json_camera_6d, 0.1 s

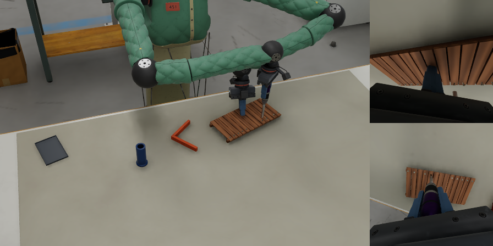R 344 -127 1876, 0 74 67, -54 56 -62, 29. L 262 -47 2002, 6 95 30, 99 -10 11, 0. Base. Camera 1357, 1 -74 -68
{"right": {"position": [0.344, -0.127, 1.876], "rotation": [0.840, 0.366, -0.401, -0.543, 0.564, -0.622], "gripper": 0.029}, "left": {"position": [0.262, -0.047, 2.002], "rotation": [-0.139, -0.291, 0.946, 0.988, -0.101, 0.114], "gripper": 0.000}, "base": [0.000, 0.000, 0.000]}

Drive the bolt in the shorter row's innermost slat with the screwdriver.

{"right": {"position": [0.344, -0.128, 1.875], "rotation": [0.840, 0.366, -0.401, -0.543, 0.564, -0.622], "gripper": 0.019}, "left": {"position": [0.262, -0.043, 2.005], "rotation": [-0.139, -0.296, 0.945, 0.988, -0.102, 0.114], "gripper": 0.000}, "base": [0.000, 0.000, 0.000]}
